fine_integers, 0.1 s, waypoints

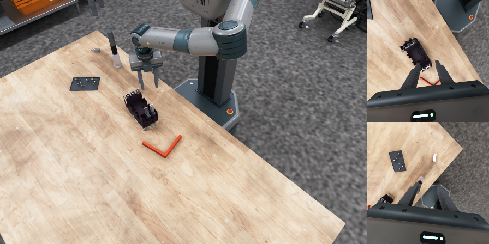R 460 -346 314, 0 0 -100, -86 -50 0, 62. L 555 149 206, 0 0 -100, -86 50 0, 50. Base. Camera 1030 857 1083, -41 -42 -81, -72 70 0
45983,-34568,31430,-27230,15663,40,6236,55462,14881,20559,-15666,27210,-7,5036,0,0,0

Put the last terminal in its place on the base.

45919,-34641,31445,-27303,15525,34,6236,55409,14819,20622,-15798,27251,-86,5036,1683,-7146,21
